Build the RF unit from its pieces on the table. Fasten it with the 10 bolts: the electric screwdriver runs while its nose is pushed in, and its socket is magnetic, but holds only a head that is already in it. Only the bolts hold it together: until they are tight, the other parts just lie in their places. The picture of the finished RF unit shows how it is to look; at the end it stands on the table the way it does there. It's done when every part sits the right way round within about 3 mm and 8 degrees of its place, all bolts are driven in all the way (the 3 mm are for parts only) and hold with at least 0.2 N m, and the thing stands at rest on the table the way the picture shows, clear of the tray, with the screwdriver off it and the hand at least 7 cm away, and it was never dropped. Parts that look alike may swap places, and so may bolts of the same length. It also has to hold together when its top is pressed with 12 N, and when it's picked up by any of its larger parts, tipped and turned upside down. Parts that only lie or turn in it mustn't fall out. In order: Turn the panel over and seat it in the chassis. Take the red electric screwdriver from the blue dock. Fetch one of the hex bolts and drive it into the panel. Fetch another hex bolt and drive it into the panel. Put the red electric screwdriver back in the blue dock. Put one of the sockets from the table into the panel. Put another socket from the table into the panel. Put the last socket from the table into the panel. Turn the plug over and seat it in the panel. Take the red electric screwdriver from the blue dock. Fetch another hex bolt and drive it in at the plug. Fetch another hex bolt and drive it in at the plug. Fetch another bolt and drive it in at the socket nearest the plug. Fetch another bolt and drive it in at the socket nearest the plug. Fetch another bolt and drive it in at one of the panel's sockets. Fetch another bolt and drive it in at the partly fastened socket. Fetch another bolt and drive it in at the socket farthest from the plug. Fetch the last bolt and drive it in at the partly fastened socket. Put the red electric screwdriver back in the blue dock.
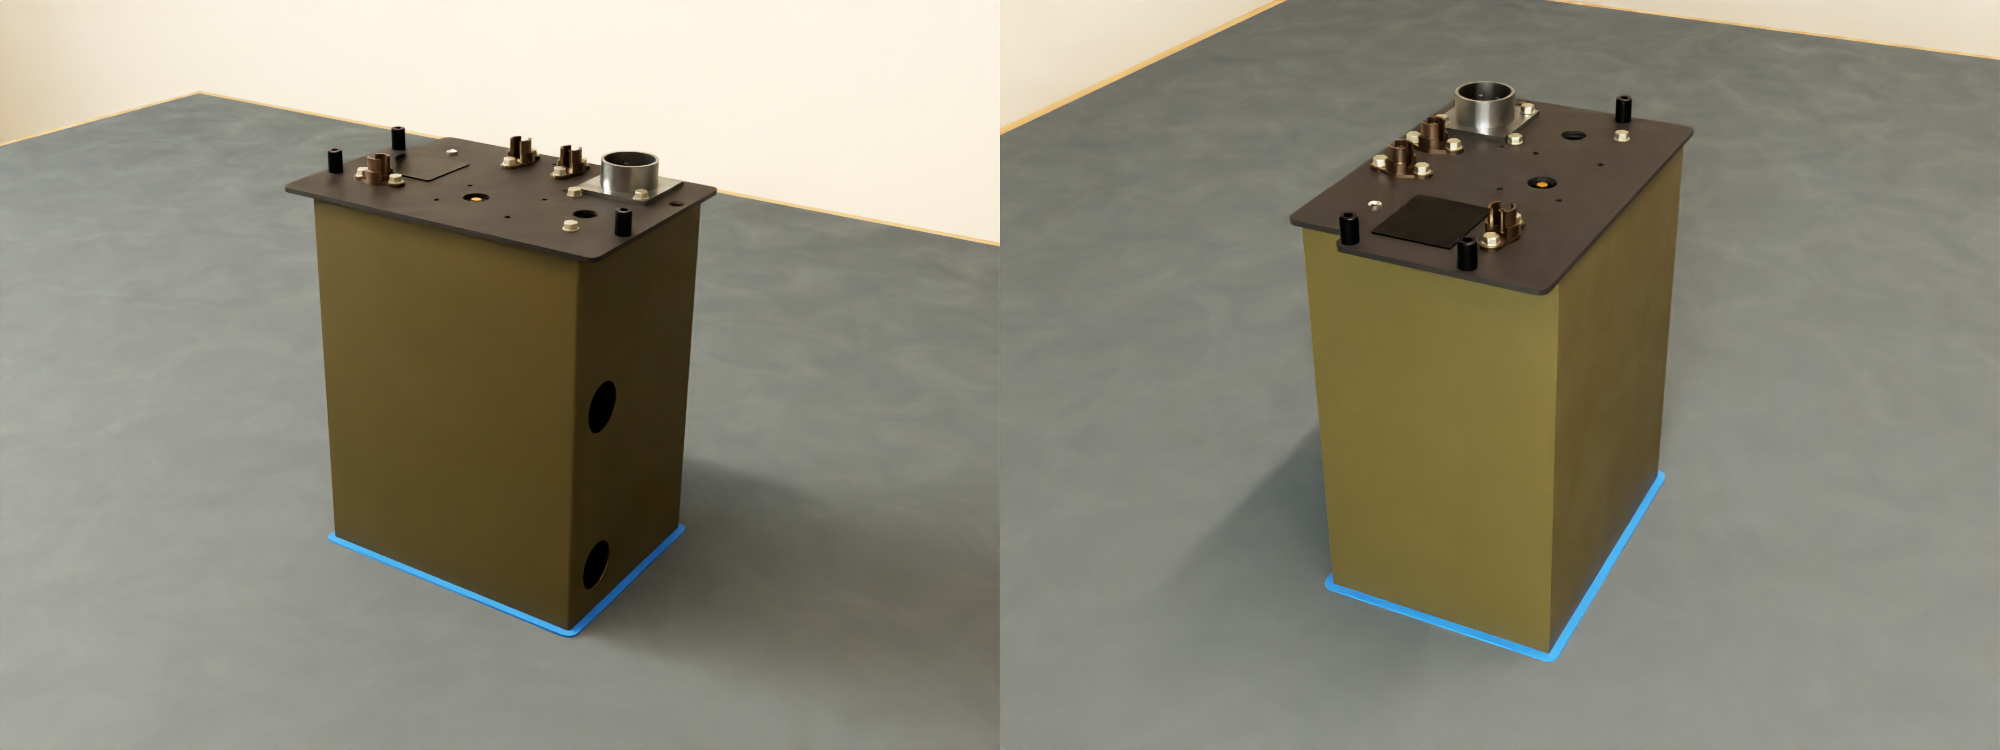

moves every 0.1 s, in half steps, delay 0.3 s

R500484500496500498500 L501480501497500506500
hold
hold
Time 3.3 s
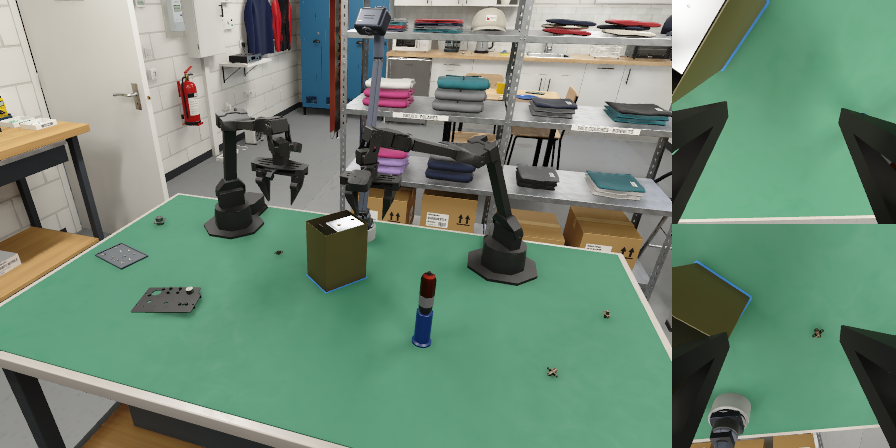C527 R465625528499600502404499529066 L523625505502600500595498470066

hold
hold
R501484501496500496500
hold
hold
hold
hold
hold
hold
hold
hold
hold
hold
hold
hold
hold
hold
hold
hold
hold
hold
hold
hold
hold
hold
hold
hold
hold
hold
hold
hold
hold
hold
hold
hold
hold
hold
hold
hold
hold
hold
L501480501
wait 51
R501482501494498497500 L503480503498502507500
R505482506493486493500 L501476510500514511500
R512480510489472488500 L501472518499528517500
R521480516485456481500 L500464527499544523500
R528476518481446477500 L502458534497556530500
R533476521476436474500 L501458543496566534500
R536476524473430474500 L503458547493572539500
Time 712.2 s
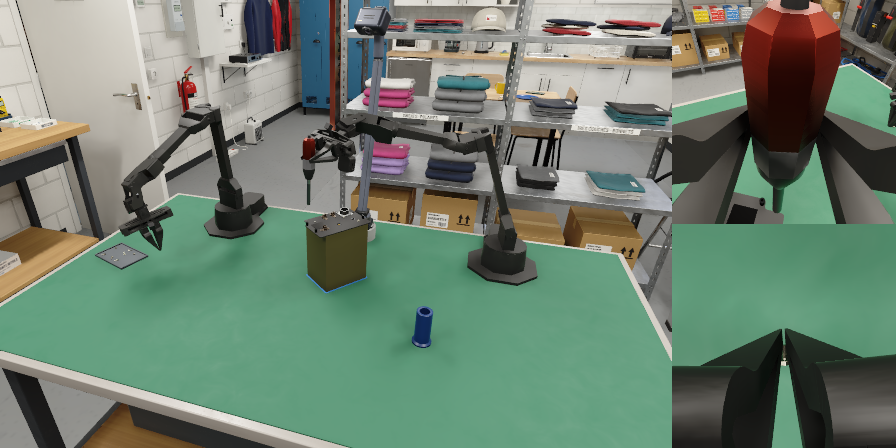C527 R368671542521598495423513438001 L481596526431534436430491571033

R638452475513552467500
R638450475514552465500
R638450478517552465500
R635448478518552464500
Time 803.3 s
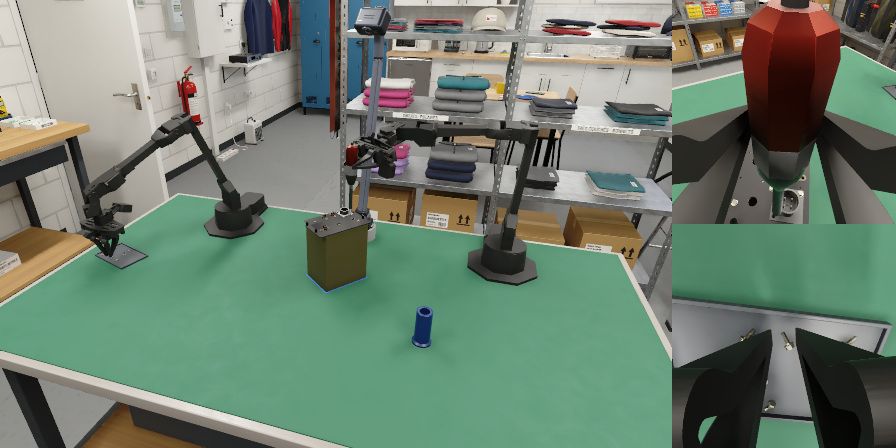C527 R320683553498600499408499539014 L510605537428534440434493575033

L512470492
hold
L509464495
L507458493
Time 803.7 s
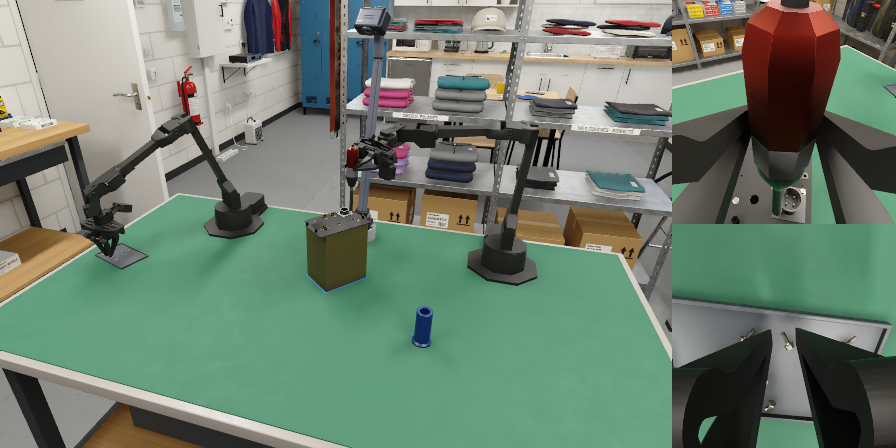C527 R320683553498600499408499539014 L511606537428534440434493575033

L506456489
L507458490
L509466495
L510470496
L510474493
L510472493
hold
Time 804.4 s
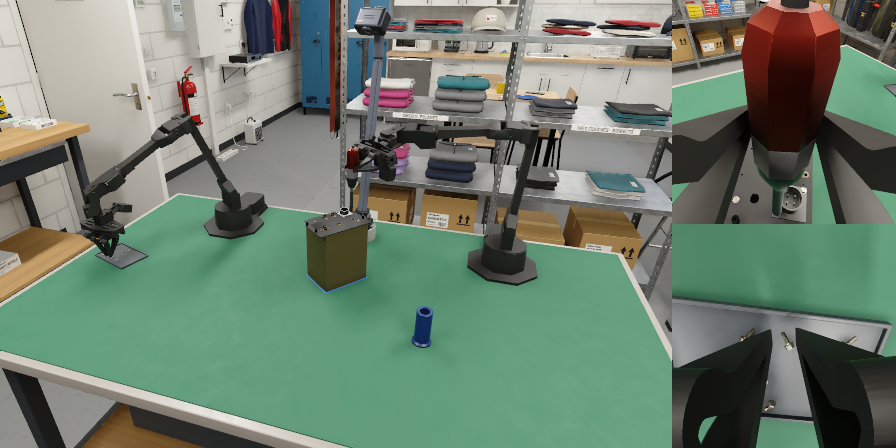C527 R320683553498600499408499539014 L511607537428534440434493575033

hold
L507468493
hold
hold
hold
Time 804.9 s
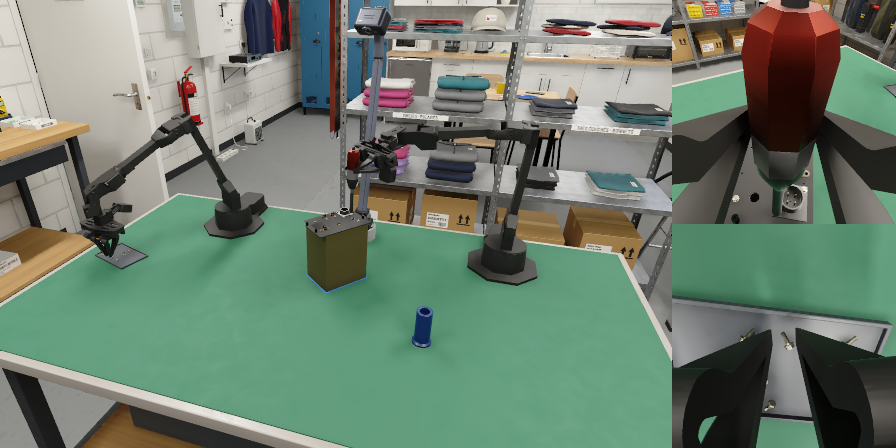C527 R320683553498600499408499539014 L511608537427533440434493575033

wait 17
L507470493
L509478497
L511488503
L513500505
L511510506
hold
L504504504
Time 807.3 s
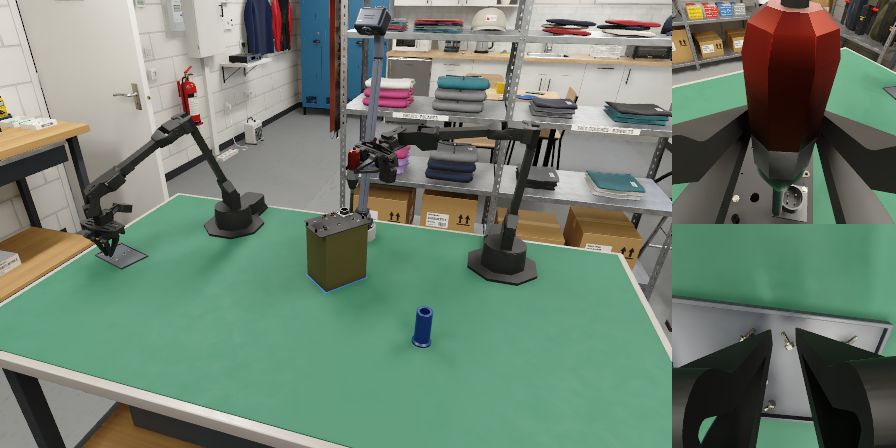C527 R320683553498600499408499539014 L512608537427532439434492575033

hold
hold
hold
hold
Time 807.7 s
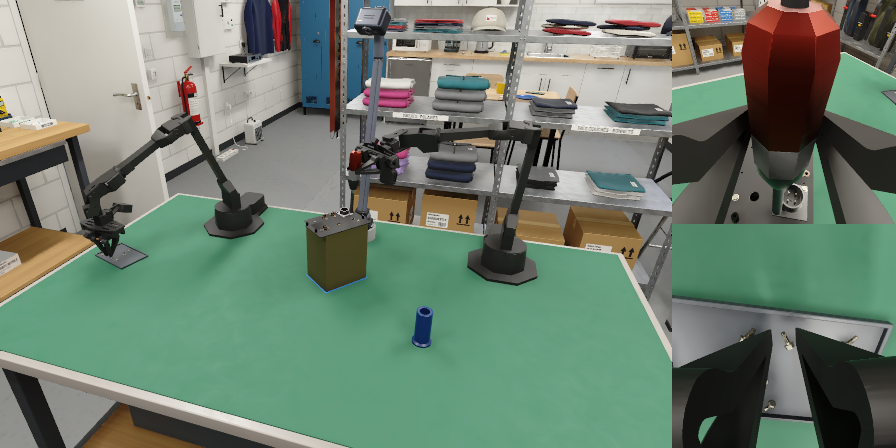C527 R320683553498600499408499539014 L513608537427530439434491575033

hold
hold
L503504503
hold
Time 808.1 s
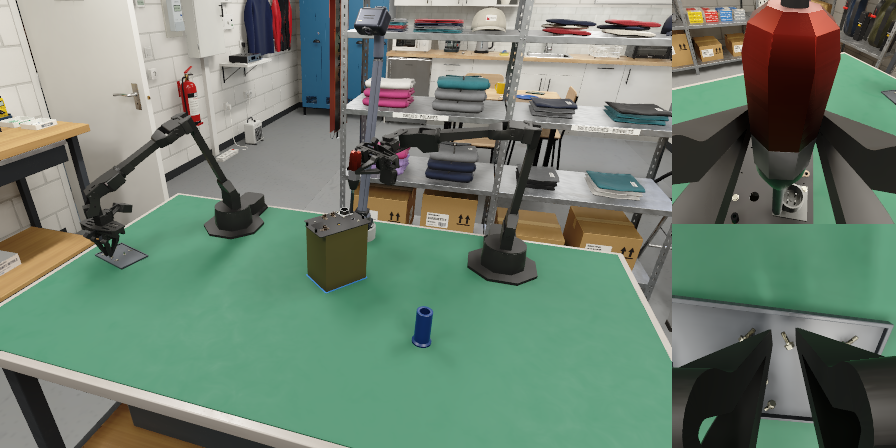C527 R320683553498600499408499539014 L512608537426530439434491575033

hold
hold
L503506503
L501508504
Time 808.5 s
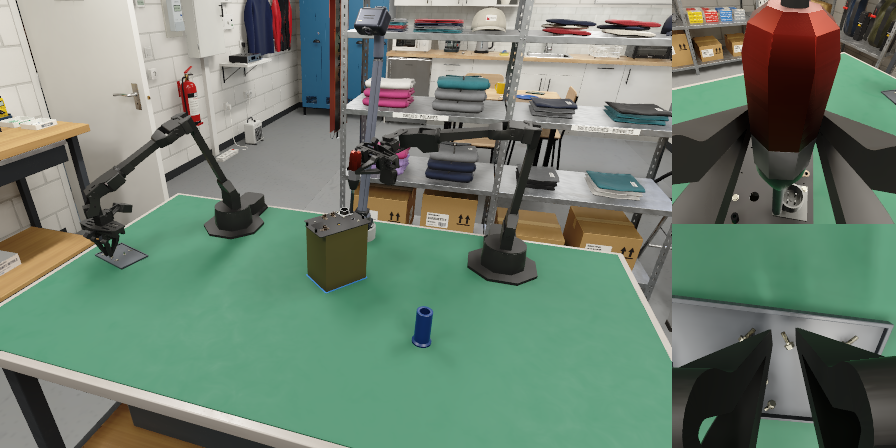C527 R320683553498600499408499539014 L512608537426530439434491575033

L501506504
L503504503
hold
hold
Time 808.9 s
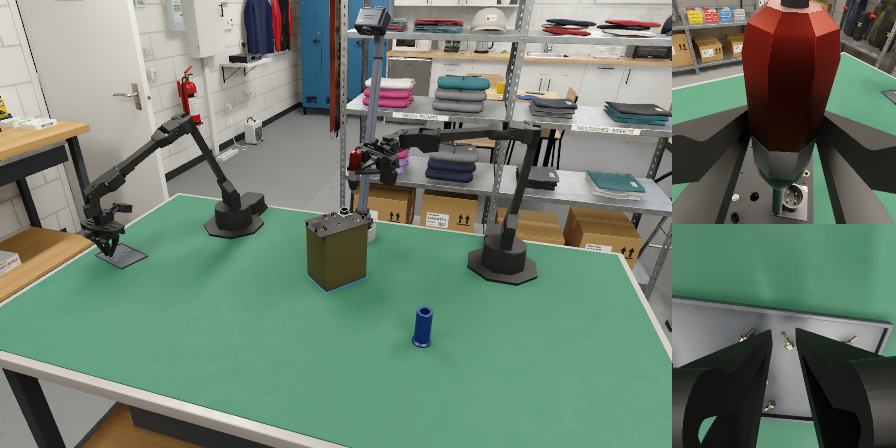C527 R320683553498600499408499539014 L512608537426530439434491575033

hold
hold
L506506503
L506510503
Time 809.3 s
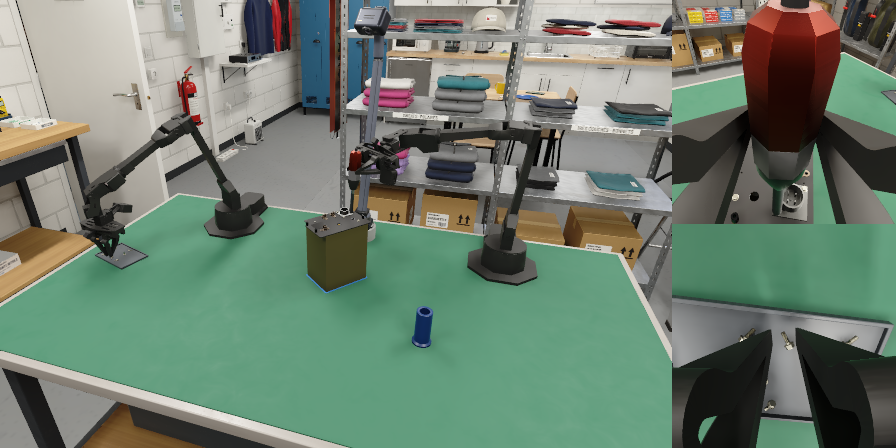C527 R320683553498600499408499539014 L513608537426530439434491575033

L506508503
L506504503
hold
L503504503
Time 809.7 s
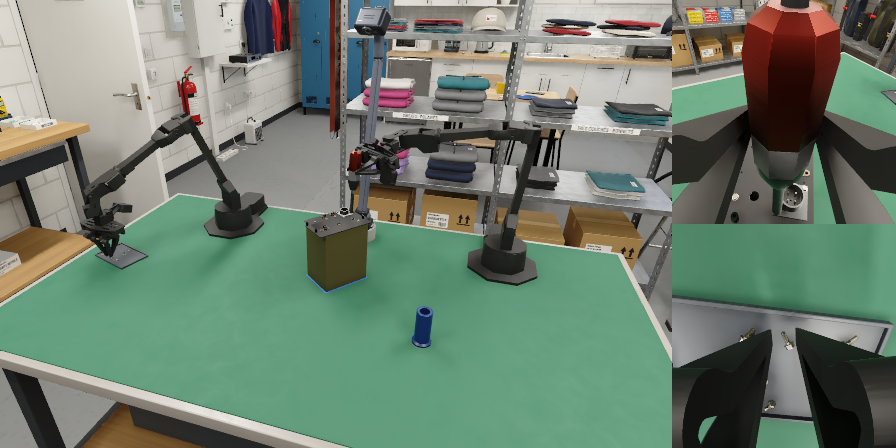C527 R320683553498600499408499539014 L513609537426530439434491575033

hold
L501506504
hold
hold
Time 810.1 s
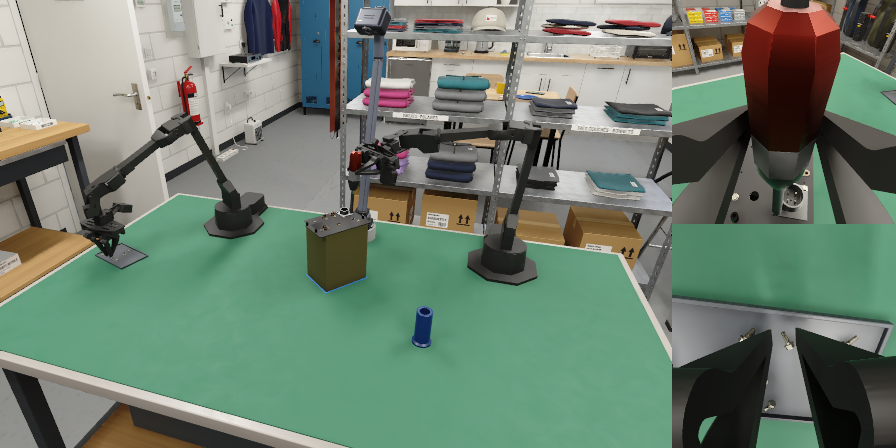C527 R320683553498600499408499539014 L513609537426529439434491575033

hold
hold
hold
hold
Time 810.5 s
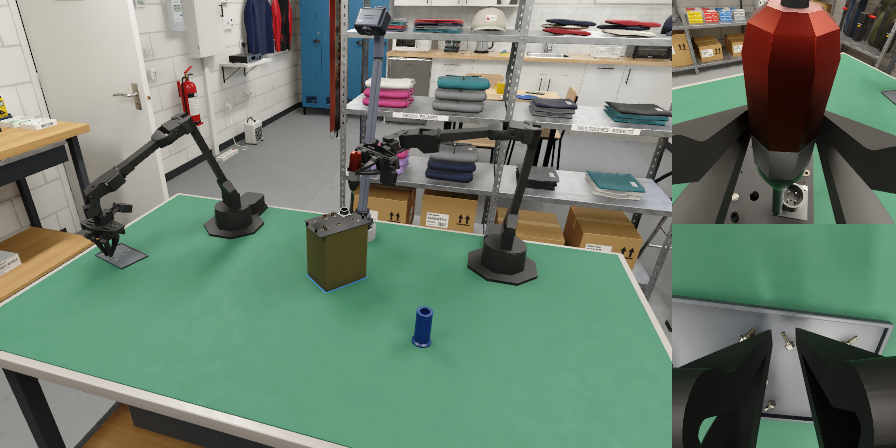C527 R320683553498600499408499539014 L513609537426529439434491575033

hold
L503504503
hold
hold
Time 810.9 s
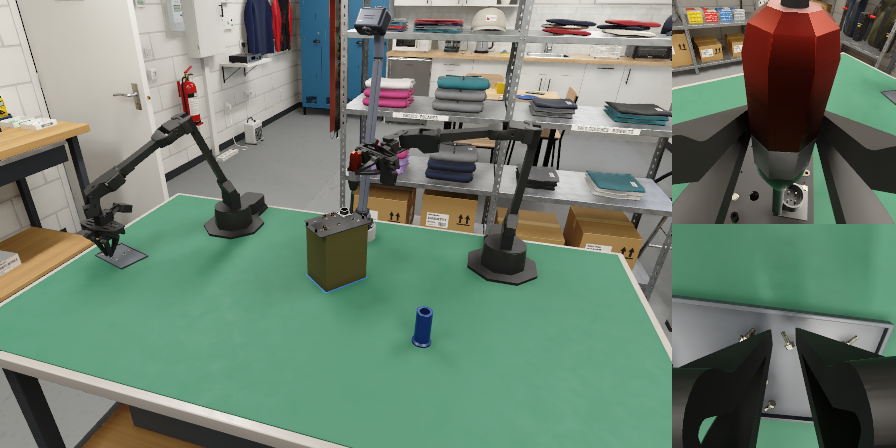C527 R320683553498600499408499539014 L513609537426529439434491575033

hold
hold
L501506504
hold
